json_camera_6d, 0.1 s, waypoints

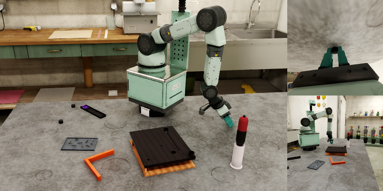R 431 137 1389, 55 74 39, -10 -40 91, 21. Camera 712, 0 -92 -40
{"arm": {"position": [0.431, 0.137, 1.389], "rotation": [-0.826, 0.545, 0.146, -0.105, -0.402, 0.910], "gripper": 0.021}}

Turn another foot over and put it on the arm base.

{"arm": {"position": [0.416, 0.124, 1.383], "rotation": [-0.901, 0.428, 0.073, -0.099, -0.367, 0.925], "gripper": 0.000}}
